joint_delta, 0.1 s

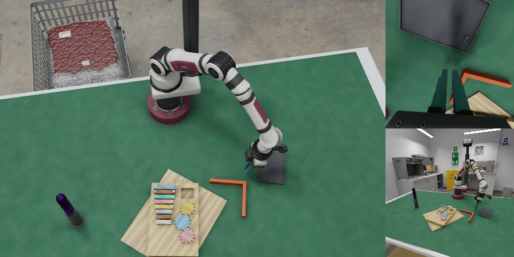R joints -40 48 88 -27 62 123, 342 242 45, -4 -20 -98, 100 -6 -3, 9. Camera 978 -49 1504, -50 7 -87, 16 99 -1

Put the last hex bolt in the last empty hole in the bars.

R500527440568472584501
